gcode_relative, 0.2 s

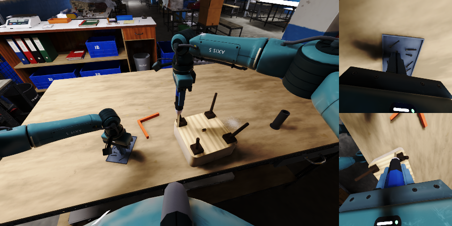R 549 -23 241, 1 0 -100, 98 17 1, 31. L 451 227 15, 0 0 -100, 23 97 0, 2. Base. Head 2 43. Camera 111 3 577, 73 3 -68, 4 -100 0

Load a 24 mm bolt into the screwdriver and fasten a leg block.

T1 G91 G1 X0.2 Y0.1 Z11.8 A0.0 B0.0 C2.7 S0.3
T2 G91 G1 X-0.5 Y0.0 Z9.2 A0.0 B0.0 C0.0 S3.8
